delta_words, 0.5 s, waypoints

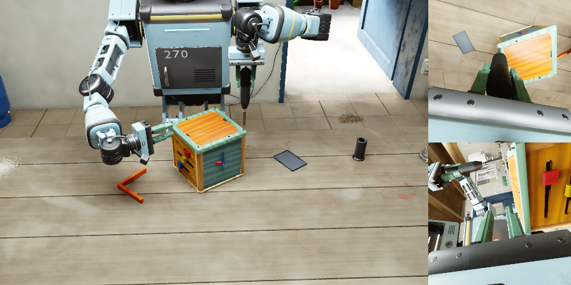R -168 807 1240, 84 -1 54, 1 100 1, 24. L 90 664 1295, -1 100 0, -100 -1 -3, 35. Base. Camera 1049, -1 57 82, 100 2 0

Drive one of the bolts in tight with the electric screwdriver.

R away 1 L left 3 down 1 tipaway 0 close 11 B500500500
